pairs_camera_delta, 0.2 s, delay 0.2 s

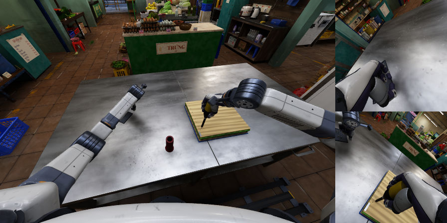R 193 4 543, -5 66 75, -26 -73 63, 27, tips 16 24 124, 24 65 125, 6 66 125, -10 43 56, -22 42 51. L -257 -13 780, 0 67 74, 91 31 -28, 3, tips 18 -34 106, 18 -60 108, 7 -43 74, -10 -40 66, -21 -39 60. Base. Head 0 48. Camera 596, 0 -67 -74

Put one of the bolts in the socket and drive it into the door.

R: position x=-5 y=+4 z=-3 rotation rx=+0.0 ry=-0.4 rz=+0.3 grip=-15 thumb thumb_x=+2 thumb_y=+30 thumb_z=-10 index index_x=-3 index_y=-12 index_z=-4 middle middle_x=+0 middle_y=-13 middle_z=-6 ring ring_x=+0 ring_y=+0 ring_z=+0 little little_x=+1 little_y=-1 little_z=+1 | L: position x=+0 y=+0 z=-1 grip=+1 thumb thumb_x=+0 thumb_y=-1 thumb_z=+0 index index_x=+0 index_y=+0 index_z=+0 middle middle_x=+0 middle_y=+0 middle_z=+0 little little_x=+0 little_y=+0 little_z=+0 | base forward=+0 left=+0 turn_left=+0.0
